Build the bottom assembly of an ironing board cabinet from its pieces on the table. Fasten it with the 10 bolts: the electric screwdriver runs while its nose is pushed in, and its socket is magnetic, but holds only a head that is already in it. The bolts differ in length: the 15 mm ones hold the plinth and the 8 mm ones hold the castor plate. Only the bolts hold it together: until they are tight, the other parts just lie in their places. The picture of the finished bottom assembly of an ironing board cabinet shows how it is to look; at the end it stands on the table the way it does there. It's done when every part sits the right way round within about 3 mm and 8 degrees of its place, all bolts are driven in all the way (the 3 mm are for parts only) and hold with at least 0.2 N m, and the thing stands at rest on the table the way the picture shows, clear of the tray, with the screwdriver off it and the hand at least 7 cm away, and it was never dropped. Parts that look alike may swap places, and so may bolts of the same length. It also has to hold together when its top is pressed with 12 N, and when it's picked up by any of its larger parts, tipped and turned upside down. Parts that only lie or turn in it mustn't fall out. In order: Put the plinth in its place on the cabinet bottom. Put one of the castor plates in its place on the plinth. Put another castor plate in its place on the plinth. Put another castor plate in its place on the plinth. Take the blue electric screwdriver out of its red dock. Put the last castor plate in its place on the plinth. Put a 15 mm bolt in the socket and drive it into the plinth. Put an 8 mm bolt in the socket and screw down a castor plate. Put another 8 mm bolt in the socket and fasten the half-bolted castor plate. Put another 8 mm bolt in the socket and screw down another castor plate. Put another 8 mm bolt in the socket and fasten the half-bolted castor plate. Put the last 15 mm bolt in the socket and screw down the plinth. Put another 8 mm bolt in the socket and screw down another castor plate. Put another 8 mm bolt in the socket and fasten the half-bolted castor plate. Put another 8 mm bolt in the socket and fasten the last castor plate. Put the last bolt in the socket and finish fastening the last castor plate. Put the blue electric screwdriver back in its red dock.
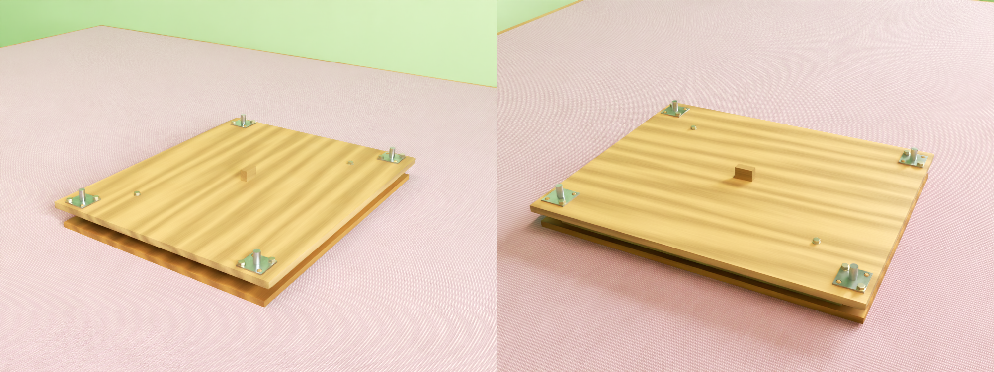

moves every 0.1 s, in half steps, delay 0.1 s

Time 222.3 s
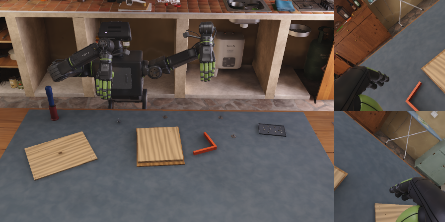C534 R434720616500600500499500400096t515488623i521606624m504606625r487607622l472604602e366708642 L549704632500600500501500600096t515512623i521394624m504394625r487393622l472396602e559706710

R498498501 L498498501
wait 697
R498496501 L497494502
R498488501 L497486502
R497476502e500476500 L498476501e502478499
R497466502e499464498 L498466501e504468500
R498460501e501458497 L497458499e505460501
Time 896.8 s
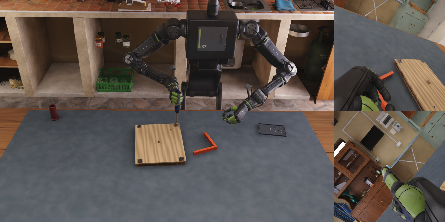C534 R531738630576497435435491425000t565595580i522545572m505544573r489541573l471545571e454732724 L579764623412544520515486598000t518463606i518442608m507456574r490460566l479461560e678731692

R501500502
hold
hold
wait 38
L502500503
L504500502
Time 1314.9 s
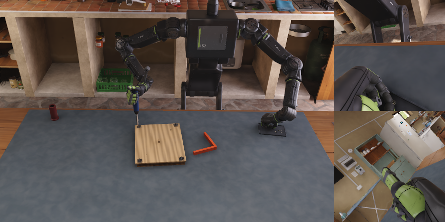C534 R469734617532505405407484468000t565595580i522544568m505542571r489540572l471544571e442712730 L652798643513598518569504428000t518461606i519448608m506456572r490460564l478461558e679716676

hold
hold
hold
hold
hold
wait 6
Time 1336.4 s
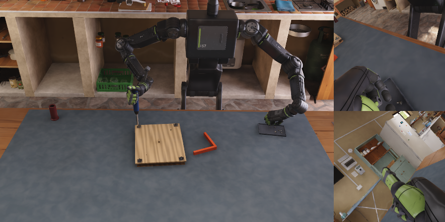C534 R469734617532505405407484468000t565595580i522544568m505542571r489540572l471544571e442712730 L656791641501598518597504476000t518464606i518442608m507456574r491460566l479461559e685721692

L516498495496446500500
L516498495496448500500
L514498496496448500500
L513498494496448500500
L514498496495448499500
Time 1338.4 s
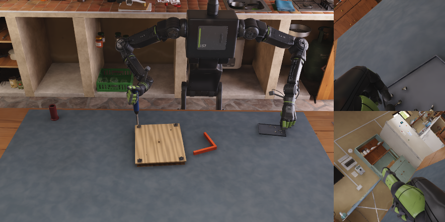C534 R469734617532505405407484468000t565595580i522543568m505542571r489540572l471544571e442712730 L668792634494600497512504599000t518464606i518442608m507456574r491460566l479461559e698707721

L500506500
hold
hold
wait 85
L498500501500502500500
L497502502500504500500
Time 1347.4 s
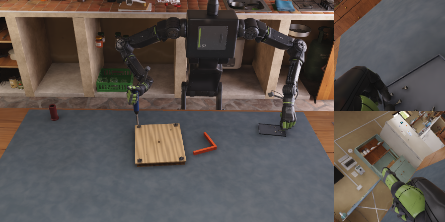C534 R469734617532505405407484468000t565595580i522543568m505542571r489540572l471544571e442712730 L668794634494600497511504599000t518464606i518442608m507456574r491460566l479461559e698709721

L491504501500506500500
L487508501500508500500
L488510500500508500500
L493510500500506500500
L495510503500508500500
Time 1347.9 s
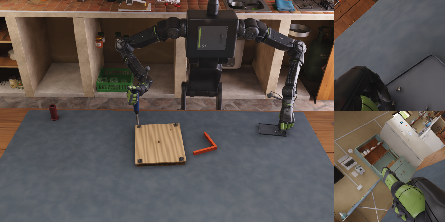C534 R469734617532505405407484468000t565595580i522543568m505542571r489540572l471544571e442712730 L665796634494600497517504598000t518464606i518442608m507456574r491460566l479461559e697710720

L498506504500512500500
L501502506500520500500
L502500508500528500500
L505500509500530500500
L506498506500528500500
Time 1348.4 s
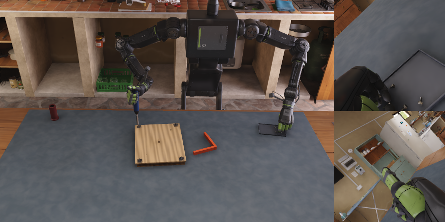C534 R469734617532505405407484468000t565595580i522543568m505542571r489540572l471544571e442712730 L665797635494600499536503593000t518464606i518442608m507456574r491460566l479461559e699704714

L504498507500528500500e500498496
L502498508500532500500
L502498508500536500500
L503496505498530501500
L500498504499520503500
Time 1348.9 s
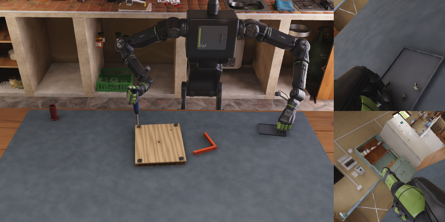C534 R469734617532505405407484468000t565595580i522543568m505542571r489540572l471544571e443712730 L666797637494600500561504579000t518464606i518442608m507456574r491460566l479461559e698706714

L501498502500510500500
L501498502500504500500
hold
L498494501
L502490499501496502500
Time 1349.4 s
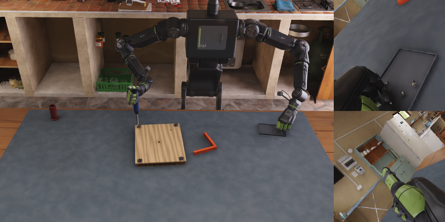C534 R469734617532505405407484468000t565595580i522543568m505542571r489540572l471544571e442712730 L666797637493600500565504576000t518464606i518442608m507456574r491460566l479461559e698707714

L507486496503492505500
L509486495504488507500
L507486493506488506500
L507488493506488506500
L509492495504490507500
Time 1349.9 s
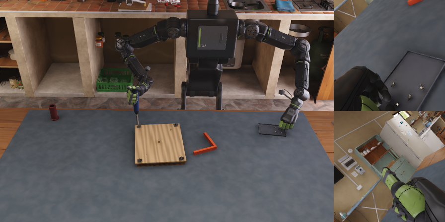C534 R469734617532505405407484468000t565595580i522543568m505542571r489540572l471544571e442712730 L668794635488599504557504582000t518464606i518442608m507456574r491460566l479461559e699705713

hold
hold
hold
hold
hold
hold
hold
Rr500500495
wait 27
L498500501500502500500
L497502502500506500500
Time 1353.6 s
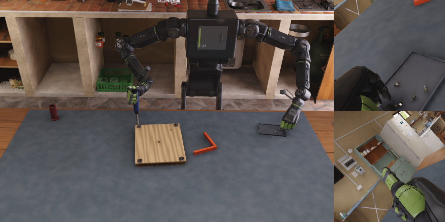C534 R469734617532505405407484468000t565595580i522543568m505542571r489540572l471544571e442712730 L669793635486599504555504583000t518464606i518442608m507456574r491460566l479461559e698705713

L495506503500510500500
L493508504500512500500
L494510506500510500500
L498510504
L499510503
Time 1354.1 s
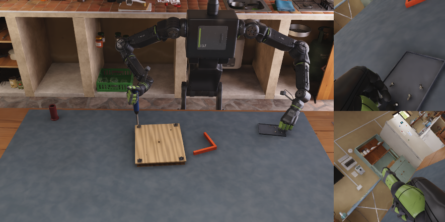C534 R469734617532505405407484468000t565595580i522543568m505542571r489540572l471544571e442712730 L667795636487599506562504579000t518464606i518442608m507456574r491460566l479461559e697708712

L501508502
L501506502
hold
L499502503
hold
Lt499500501
hold
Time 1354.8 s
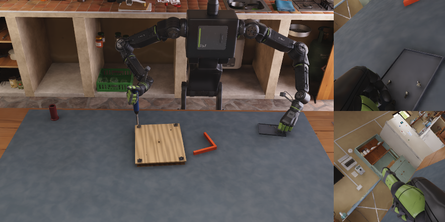C534 R469734617532505405407484468000t565595580i522543568m505542571r489540572l471544571e442712730 L667798636487599506562504579000t517463606i518443608m507456574r491460566l479461559e697710712

hold
hold
L500502500
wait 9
Lt500501502
hold
hold
hold
hold
hold
hold
hold
hold
Lt499501501
hold
hold
Lt500497501i501505500
Lt500496500
Lt500496500i501505500
Lt500497500
Lt500501499i500501499
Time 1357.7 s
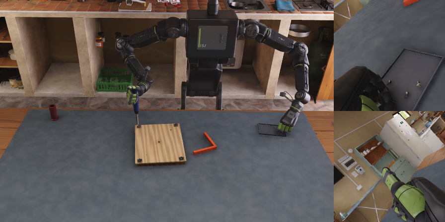C534 R469734617532505405407484468000t565595580i522543568m505542571r489540572l471544571e442712730 L667797636487599506562504579000t518460606i519447608m507456574r491460566l479461559e697710712

Lm500500499r499500499l500500499
Lt500501500m500500498
hold
Lr500499499
Ll501500499
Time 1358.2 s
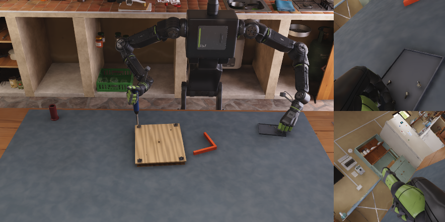C534 R469734617532505405407484468000t565595580i522543568m505542571r489540572l471544571e442712730 L667798636487599506562504579000t518461606i519447608m507456572r490459564l479461558e697710712

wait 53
Lm500500499r500500499
Lt501500500l500500499
Lm500500498r500500499
Lr500500499
Ll500500499
L499498503
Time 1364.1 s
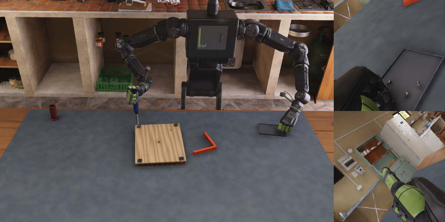C534 R469734617532505405407484468000t565595580i522543568m505542571r489540572l471544571e442712730 L667798636487599506562504579000t518461605i519447607m507456570r490459563l479461557e697710712

L499494503
L501488502t500499500
L500484500i500501500
L500484500
L501488502
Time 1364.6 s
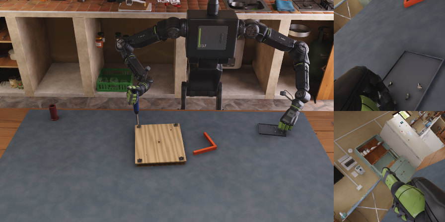C534 R469734617532505405407484468000t565595580i522543568m505542571r489540572l471544571e442712730 L667795636487599506562504579000t518461606i519448608m507456570r490459563l478461556e697708713

L501494502i500501499
hold
hold
hold
hold
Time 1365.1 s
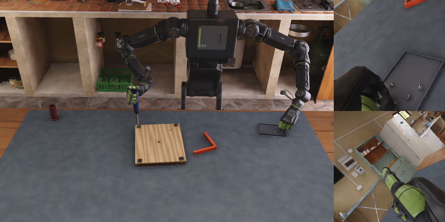C534 R469734617532505405407484468000t565595580i522543568m505542571r489540572l471544571e442712730 L667795636487599506562504579000t518461606i519448607m507456570r490459563l478461556e698708713

hold
hold
hold
hold
hold
hold
hold
hold
hold
hold
Li500501500
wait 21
R501494502 L498498501
R504490502502498499500 L497494499501500502500
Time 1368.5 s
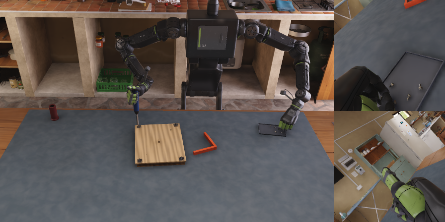C534 R469734617532505405407484468000t565595580i522543568m505542571r489540572l471544571e442712730 L667795636487599506562504579000t518461606i519448608m507456570r490459563l478461556e698708713

R514484503499494498500 L491492496502498503500
R528478504498490497500 L484488493505494509500
R544472503497484495500 L472486489510492513500
R561468505495478491500e496492493 L465484484513488518500
R573468505494474490500 L457484479514484522500
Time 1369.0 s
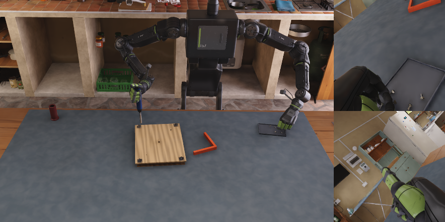C534 R477729617541501409410486459000t565595580i522543568m505542571r489540572l471544571e442711729 L662792634479597510558504582000t518461606i519448608m507456570r490459563l478461556e697709710

R578468504493470488500 L453486477516482526500
R580470505493470488500 L448488476517480527500
R582470504493470488500 L444488478516480530500
R582472504493468488500 L442488477514480531500
R579472503493468488500 L443488476513480532500
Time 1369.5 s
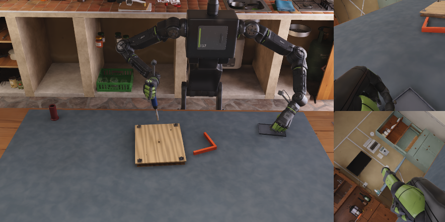C534 R499721618563488423422492437000t565595580i522543568m505542571r489540572l471544571e445717727 L647789628453586519542503591000t518461606i519448608m507456570r490459563l478461556e692717706

R579474503493468488500 L445486475513480532500
R577474502493468488500 L444486478511480533500
R575476501493468488500 L444488478510478531500
R575476501493468488500e528538469 L444492481508480533500
R574476499493468488500 L445490480505480532500
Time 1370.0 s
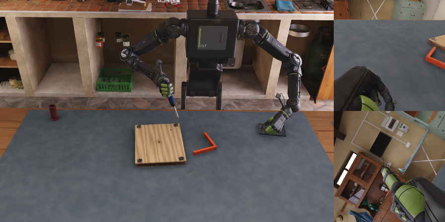C534 R522714619580474446443494418000t565595580i522543568m505542571r489540572l471544571e452728721 L631785621426566516522502597000t518461606i519448608m507456570r490459563l478461556e686726704

R575476496493470488500e531534458 L446490481505480532500e474532500
R575478496493470488500 L447488483504482530500
R575478496493468488500 L450490484503482528500
R573480493493468488500i500500496 L454488486503484528500
R574478490493470488500 L457486487502486527500
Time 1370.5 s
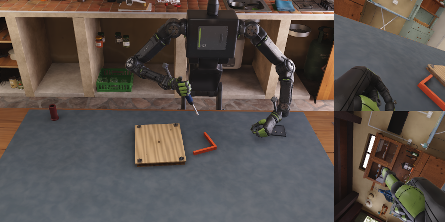C534 R543707618588461473468493405000t565595580i522543568m505542571r489540572l471544571e459735707 L616782615409541504505501600000t518461606i519448608m507456570r490459563l478461556e678736705

R575478489493470488500 L462486488501486521500
R575478489492468486500 L470486490500490516500
R574480487492468486500 L481488495500494512500
R575480485491470489500 L489490497
R575480485491470489500 L496492500499498503500
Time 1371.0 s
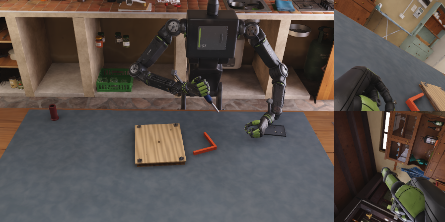C534 R563702615586448502495488401000t565595580i522543568m505542571r489540572l471544571e468732683 L608778612404526496496500600000t518461606i519448608m507456570r490459563l478461556e672741706

R573480486493470488500
R567482487494474490500 L498498504
R558484488493478493500
R543486490494484494500
R527488495498490497500
